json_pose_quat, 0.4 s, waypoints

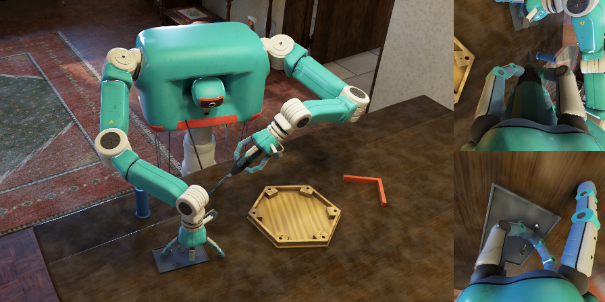R 555 -159 7, 0 0 -100, 97 -24 0, 0, tips 0 -2 109, 86 0 116, 0 4 111, -86 0 116. L 434 22 227, -1 -70 -71, 64 -55 54, 26, tips 0 20 122, 20 0 122, 0 -20 123, -20 0 122. Base. Camera 1527 -386 1104, -77 25 -58, 28 96 4
{"right": {"position": [0.555, -0.159, 0.007], "rotation": [0.002, 0.788, 0.616, -0.001], "gripper": 0.000, "thumb": [0.000, -0.002, 0.109], "index": [0.086, 0.000, 0.116], "middle": [0.000, 0.004, 0.111], "ring": [-0.086, 0.000, 0.116]}, "left": {"position": [0.434, 0.022, 0.227], "rotation": [0.357, 0.870, 0.313, -0.134], "gripper": 0.026, "thumb": [0.000, 0.020, 0.122], "index": [0.020, 0.000, 0.122], "middle": [0.000, -0.020, 0.123], "ring": [-0.020, 0.000, 0.122]}, "base": [0.000, 0.000, 0.000]}

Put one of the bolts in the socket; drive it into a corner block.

{"right": {"position": [0.554, -0.159, 0.006], "rotation": [0.002, 0.788, 0.616, 0.000], "gripper": 0.002, "thumb": [0.000, -0.010, 0.111], "index": [0.094, 0.000, 0.110], "middle": [0.000, 0.010, 0.111], "ring": [-0.094, 0.000, 0.111]}, "left": {"position": [0.433, 0.022, 0.227], "gripper": 0.011, "thumb": [0.000, -0.005, 0.105], "index": [-0.020, -0.007, 0.088], "middle": [-0.002, 0.022, 0.088], "ring": [0.022, -0.007, 0.085]}}
